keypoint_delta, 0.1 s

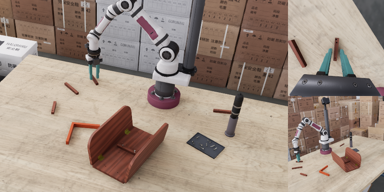R -191 1167 1748, 0 100 0, 89 0 45, 26. Camera 1195, 4 59 81, 100 -7 0

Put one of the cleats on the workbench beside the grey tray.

R501511500499499499499499499
